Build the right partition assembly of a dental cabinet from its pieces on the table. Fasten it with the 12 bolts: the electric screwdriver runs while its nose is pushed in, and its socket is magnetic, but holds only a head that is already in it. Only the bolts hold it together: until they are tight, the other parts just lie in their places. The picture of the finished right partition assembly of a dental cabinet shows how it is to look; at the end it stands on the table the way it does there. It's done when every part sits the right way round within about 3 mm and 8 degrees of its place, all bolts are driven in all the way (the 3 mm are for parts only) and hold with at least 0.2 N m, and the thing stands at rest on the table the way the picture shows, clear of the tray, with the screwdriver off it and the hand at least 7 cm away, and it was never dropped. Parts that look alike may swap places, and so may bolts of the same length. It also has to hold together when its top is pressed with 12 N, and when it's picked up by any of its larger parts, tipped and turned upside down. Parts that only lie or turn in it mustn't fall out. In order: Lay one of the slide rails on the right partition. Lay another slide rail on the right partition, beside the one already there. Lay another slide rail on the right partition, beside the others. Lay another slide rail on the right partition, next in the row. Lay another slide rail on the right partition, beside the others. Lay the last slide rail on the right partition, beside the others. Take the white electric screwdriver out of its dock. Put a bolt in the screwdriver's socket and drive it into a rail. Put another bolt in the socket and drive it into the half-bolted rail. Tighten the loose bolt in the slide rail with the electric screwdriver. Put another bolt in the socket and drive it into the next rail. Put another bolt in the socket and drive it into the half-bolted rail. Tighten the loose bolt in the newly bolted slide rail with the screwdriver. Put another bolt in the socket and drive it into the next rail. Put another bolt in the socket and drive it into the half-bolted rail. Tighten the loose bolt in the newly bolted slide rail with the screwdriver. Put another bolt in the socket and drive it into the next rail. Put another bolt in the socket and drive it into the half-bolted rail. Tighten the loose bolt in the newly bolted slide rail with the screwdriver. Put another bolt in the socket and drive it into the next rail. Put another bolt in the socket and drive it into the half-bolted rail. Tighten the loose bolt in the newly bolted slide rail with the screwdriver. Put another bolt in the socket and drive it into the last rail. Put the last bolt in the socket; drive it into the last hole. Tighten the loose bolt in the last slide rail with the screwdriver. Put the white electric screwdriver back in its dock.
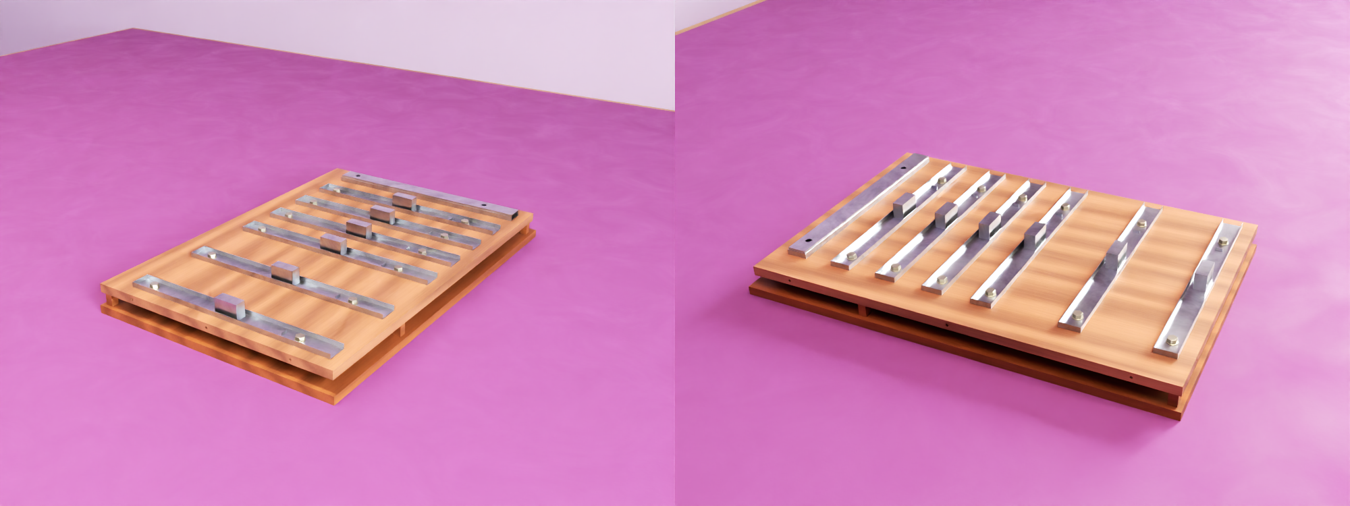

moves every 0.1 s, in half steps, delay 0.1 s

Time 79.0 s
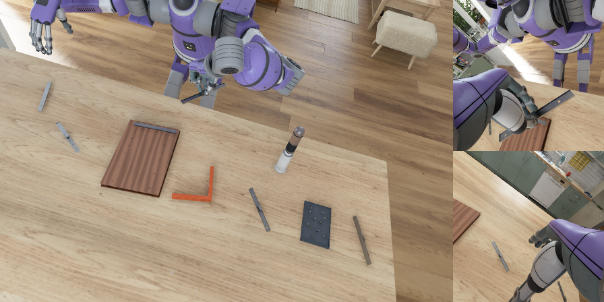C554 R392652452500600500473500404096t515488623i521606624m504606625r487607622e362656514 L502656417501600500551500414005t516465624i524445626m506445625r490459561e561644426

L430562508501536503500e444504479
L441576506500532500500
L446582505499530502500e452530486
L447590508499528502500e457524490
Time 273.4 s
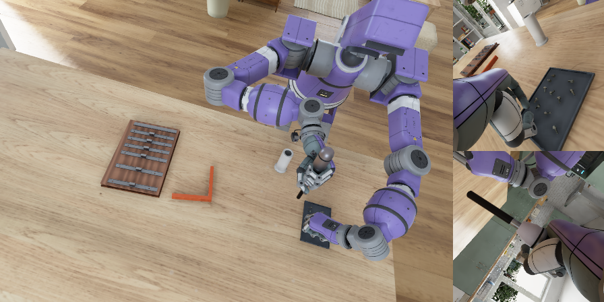C554 R570654336436511424577508436000t535562604i519536570m506536570r491532565e518657423 L604723335497600503567504426001t518465606i519442608m507456574r490460566e662668370

Ri502511489 L509506505
L509506505496504499500
L509506503e513496498
L509506503499504497500
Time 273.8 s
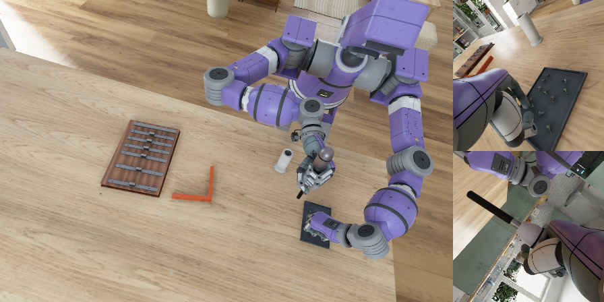C554 R570654336436511424577508436000t535562604i520536570m506536570r491532565e519657423 L605724336498600501565501424001t518465606i519442608m507456574r490460566e665668370

L509504505499504497500
L508506507497504497500
L511506504497504497500
Ri501511489 L509506503
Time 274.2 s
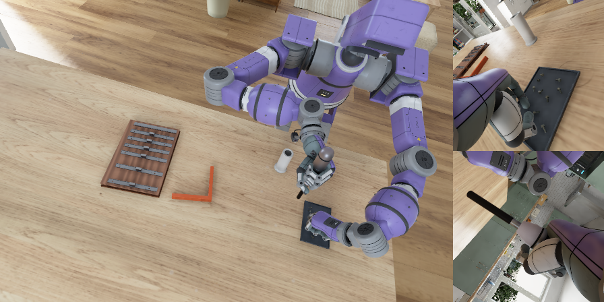C554 R570654336436511424577508436000t535562604i520536570m506536570r491532565e518657423 L607725336501600499563499423001t518465606i519442608m507456574r490460566e667668370

L509506503498504499500
L507506504498504499500
L506504502499502497500
L502504501
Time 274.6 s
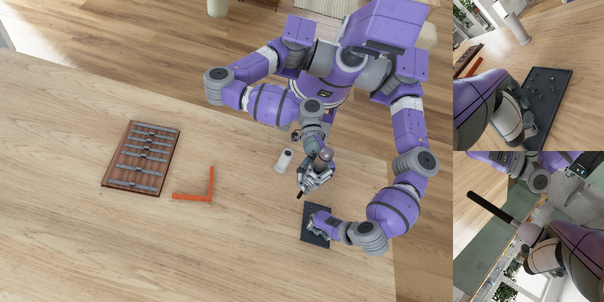C554 R570654336436511424577508436000t535562604i520536570m506536570r491532565e518657423 L609727337501600498561497421001t518465606i519442608m507456574r490460566e669669370

Rm499507486 L500504500
L500506500
L500506500
L499506502
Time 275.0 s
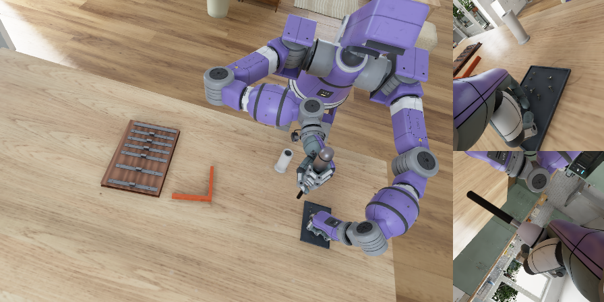C554 R570654336436511424577508436000t535562604i520536570m505536570r491532565e519657423 L610728337502600498561497421001t518465606i519442608m507456574r490460566e668669370

L499504502
Rm500507486 L500504500
L500506500
L500500500
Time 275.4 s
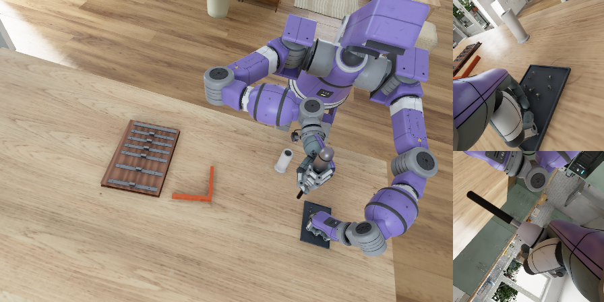C554 R570654336436511424577508436000t535562604i520536570m505536570r491532565e519657423 L609728337502600498561497421001t518465606i519442607m507456574r490460566e668670370

Ri500511489
Li499499501
Rm501507486
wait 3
Ri501511489
L500502500
Lt500496500i500504500
Li501505500
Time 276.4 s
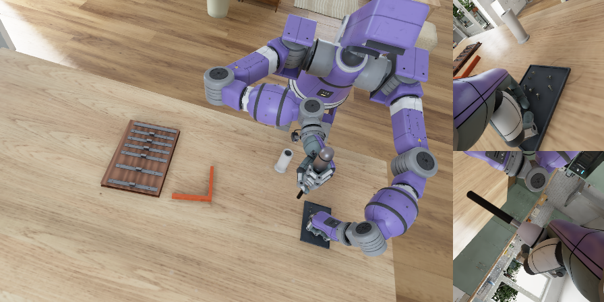C554 R570654336436511424577508436000t535562604i519536570m506536570r491532565e519657423 L609728337502600498561497421000t518464606i518442608m507456574r490460566e668669370

Lt500496500
Lt500497500i501505500
Lt500497500
Ri502511489 L500496500t500497500
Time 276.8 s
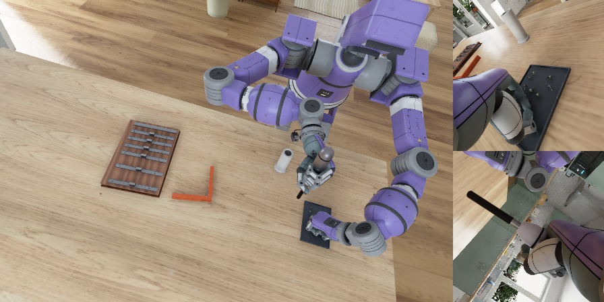C554 R570654336436511424577508436000t535562604i519536570m506536570r491532565e519657423 L609728337502600498561497421000t518461607i519448608m507456574r490460566e668669370

Rm500507486 L500490500t500499498i500501499
L500484500t500497497i500503497m500500498r500500498
L500486500i501504497m500500497r500500497
L500492500t501496498
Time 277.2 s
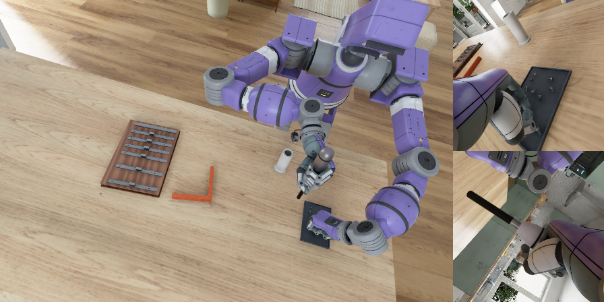C554 R570654336436511424577508436000t535562604i520536570m506536570r491532565e519657423 L609726337502600497561497421000t517460606i519448608m507456572r490460564e669668370

Lm500500497r500500497
Li500504498m500500497r500500497
Lm500500497
Lm500500497r500500497
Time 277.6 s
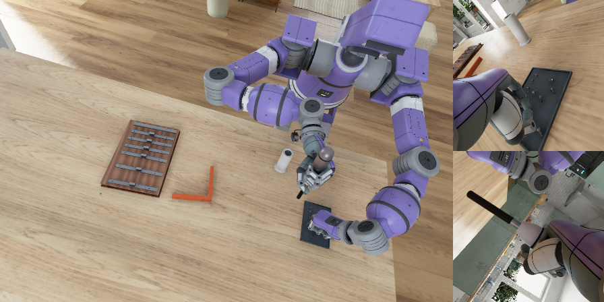C554 R570654336436511424577508436000t535562604i520536570m506536570r491532565e519657423 L609726337502600498561497421000t518460606i519448608m507456569r490460561e669668370

Lm500500497
Lm500500497r500499497
Ri501512489 Lm500500497
Lm500500497
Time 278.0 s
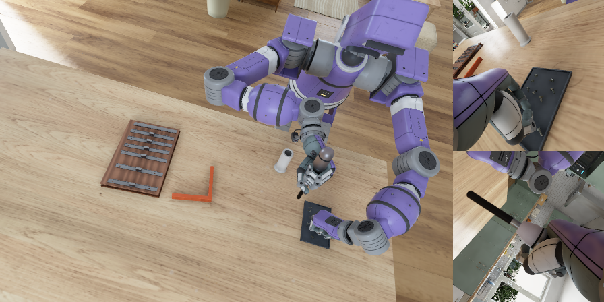C554 R570654336436511424577508436000t535562604i520536570m506536570r491532565e519657423 L609726337502600498561497421000t518460606i519448608m507456565r490459557e669668370

Lm500499498r500499499
Lt500496498
Li501505497
Lr499499499
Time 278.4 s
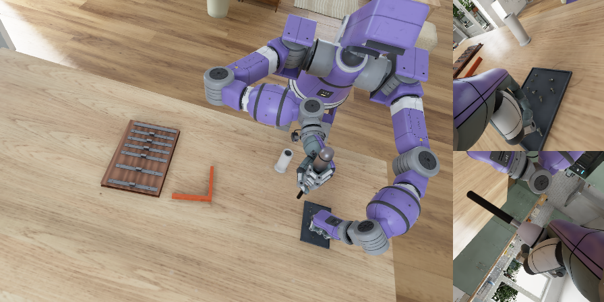C554 R570654336436511424577508436000t535562604i520536570m506536570r491532565e519657423 L609726337502600498561497421000t518460606i519448608m507455563r490458557e669668370

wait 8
Rm499507486
hold
hold
hold
Ri501512489
R498502499503500497500m500507486 L499496502
R494506498506500496500 L499492502
R484516499509502490500 L496482505499500502500
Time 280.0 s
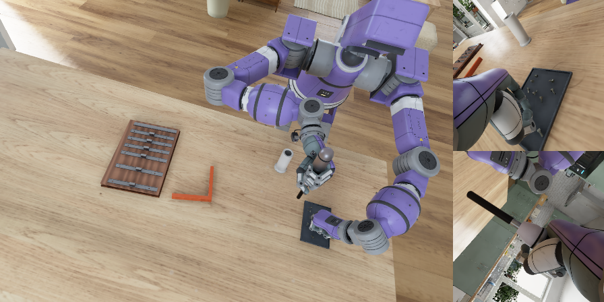C554 R569655335436513424577508436000t535562604i520536570m505536570r491532565e518657423 L609725337502600498561497421000t518460606i519448608m507455563r489457556e669668369

R472534497516504482500 L492470512498502506500
R461550496526504473500m501507486 L479460525495502509500
R453562495532504468500 L466458539494502513500
R448570498533506464500 L457464553492502516500
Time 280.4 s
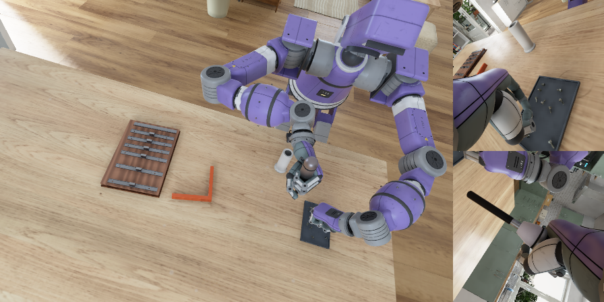C554 R561666335438536430576505435000t535562604i520536570m506536570r491532565e515659428 L605717342496600494560498420000t518460606i519448608m507455563r489457556e674667369

R447576501533506463500 L450476563491504520500e533504502
R452578505533506463500 L446488568490504524500
R454580506531506464500e484508529 L442498574490504524500
R458586507531506464500 L442510574490504524500t500497499
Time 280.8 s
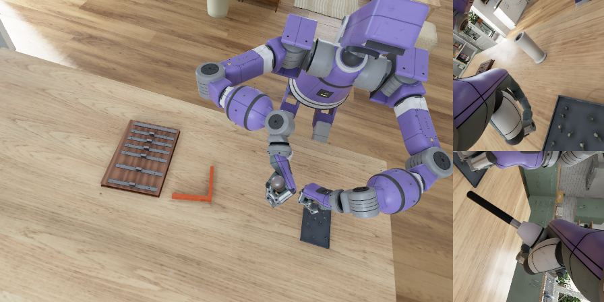C554 R551685336449566445573501432000t535562604i520536570m506536570r491532565e511662435 L593714356480597487559501419000t518460606i519448608m507455563r489457556e680669370

R461584510531506464500 L442522567492504525500
R466586514529506463500 L446528556493504521500e492530510
R468588519528506465500 L453536541495504515500
R474586523526504466500 L461534521496502511500
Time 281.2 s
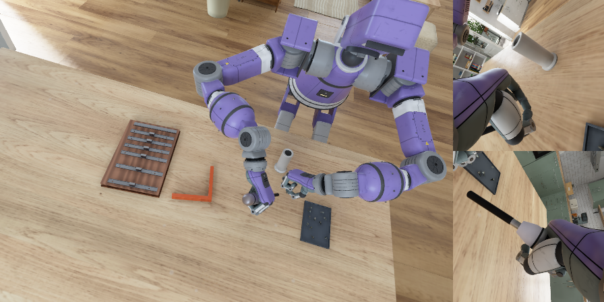C554 R544705339467587464570498429000t535562604i520536570m506536570r491532565e510666439 L580719368466592482556504417000t518460606i519448608m507455563r489457556e679676372

R484576522522504471500i501511489 L473526504
R494562519518504478500 L480516496499500504500
R503546516511502487500m500507486r499509487 L489508496
R507528511504500493500 L494502498i501505496
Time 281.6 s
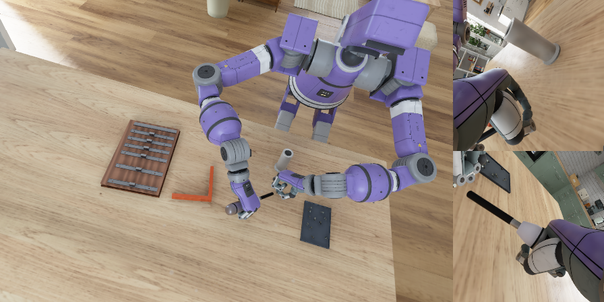C554 R543719344481595477568495427000t535562604i519536570m506536570r491532565e510670441 L576724368463591481556505417000t517460606i519448608m507455563r489457556e675679373

R506512508
R504504506
hold
hold
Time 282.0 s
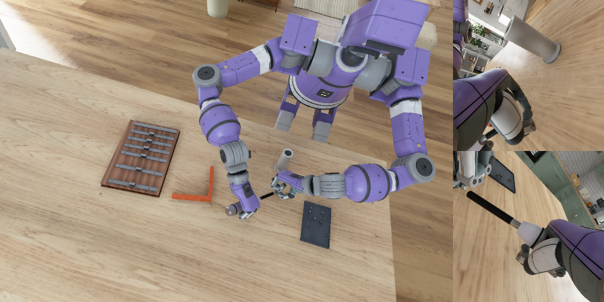C554 R544721345482596477568495427000t535562604i519536570m505536570r491532565e510671442 L575723368463591481556505417000t518460606i519448608m507455563r489457556e675679373

hold
L500500500
hold
hold
hold
hold
hold
hold
Ri502511488
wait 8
Ri501511489r500510488
hold
hold
L498500499503502505500t500493497i502509494r500500501
L497500501506506513500t501491495i503511492
L497500501509508524500
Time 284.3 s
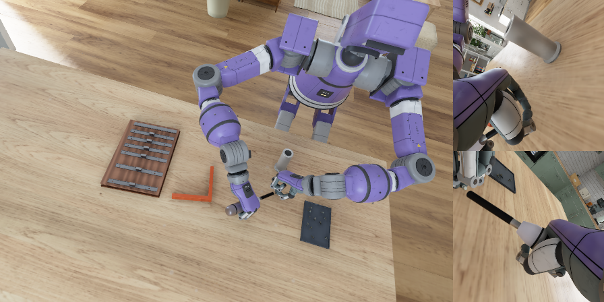C554 R544721345482596477568495427000t535562604i520536570m505536570r491532565e510671442 L575723368459590484554509416000t517460606i519448608m507455563r489457556e675681373

L498502499512510535500t501490495r500500499
L499500496518512548500
L498500493523512558500e504570539
L496502492520510547500
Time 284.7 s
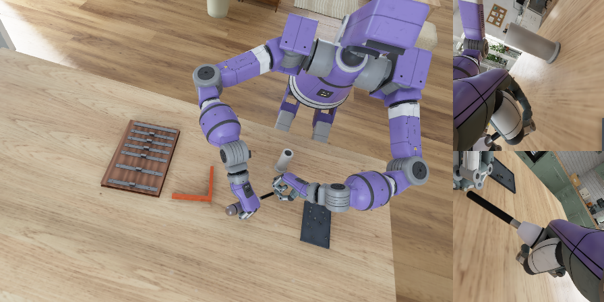C554 R544721345482596477568495427000t535562604i520536570m505536570r491532565e510671442 L574723368435576496542531415000t517460606i519448608m507455563r489457556e678693380

L495500496515506526500
L494498498
L496498499502502501500
L496498499501502496500
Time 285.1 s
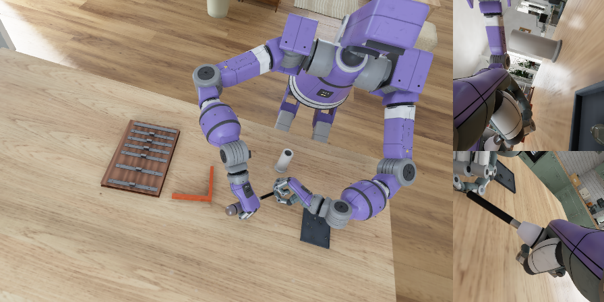C554 R544721345482596477568495427000t535562604i520536570m505536570r491532565e510671442 L572722367423564505532545417000t517460606i519448608m507455563r489457556e675696382

Rr499509488 L496498499502502494500
L498498499504506487500
L498498499509512478500
L496500499511514472500
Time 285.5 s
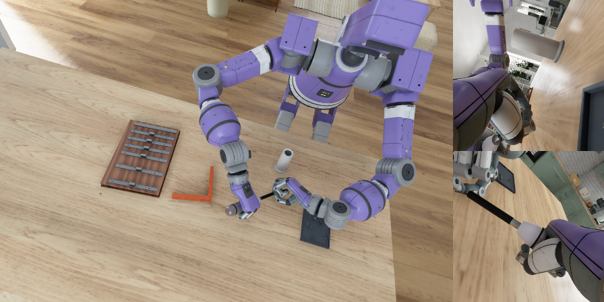C554 R544721345482596477568495427000t535562604i520536570m505536570r491532565e510671442 L572722367429569510532545417000t517460606i519448608m507455563r489457556e671693380

R500498500 L496498499511514472500
L497496497511512472500i503512491
L499496497510512476500t501491496
L498496499506508477500
